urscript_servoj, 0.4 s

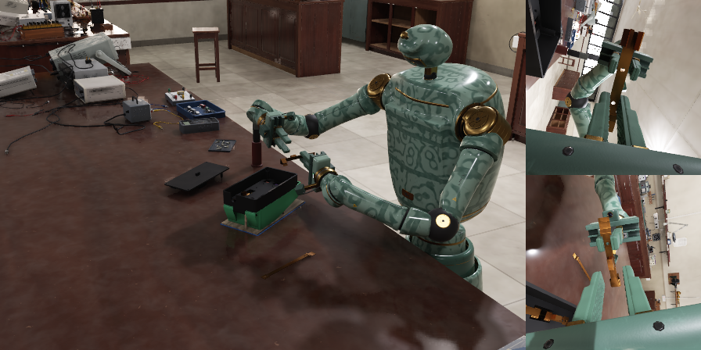R joints 55 42 -26 94 146 -90 -121, 535 -151 242, 0 97 -26, 0 26 97, 24. L joints 53 19 -48 93 141 -48 30, 508 -80 220, 0 -99 17, 7 17 98, 10. Torso joints 229. Base. Camera 1328 1400 843, -39 -84 -37, -91 42 -1
servoj([0.9680, 0.7349, -0.4564, 1.6475, 2.5568, -1.5669, -2.1179]) # right
rq_move(199) # right
servoj([0.9179, 0.3365, -0.8421, 1.6280, 2.4555, -0.8308, 0.5248]) # left
rq_move(231) # left
set_torso([0.229])
set_base([0.000, 0.000, 0.0000])

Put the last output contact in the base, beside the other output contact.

servoj([0.9658, 0.7220, -0.4614, 1.6507, 2.5405, -1.5582, -2.1194]) # right
servoj([0.8636, 0.2394, -0.7908, 1.5880, 2.4667, -0.8421, 0.4049]) # left
rq_move(255) # left
set_base([0.000, 0.000, -0.0001])
